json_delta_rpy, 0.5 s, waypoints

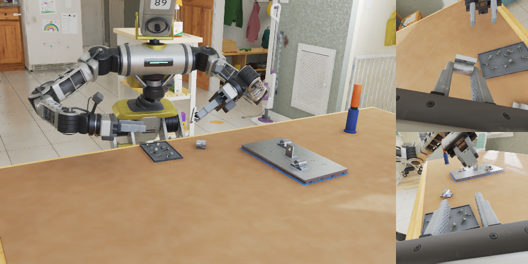R 533 -170 866, 11 99 -10, 99 -9 12, 44. L 579 2 904, 19 -85 -50, -85 11 -51, 29. Base. Camera 1709 -435 1285, -88 34 -34, 34 94 4

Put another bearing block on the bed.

{"right": {"position": {"x": 0.0, "y": 0.4, "z": -0.1}, "rotation": {"roll": 0.0, "pitch": 0.0, "yaw": -0.4}}, "left": {"position": {"x": 48.8, "y": 108.6, "z": 6.6}, "rotation": {"roll": 22.7, "pitch": -24.7, "yaw": -4.9}, "grip": 0.00}}
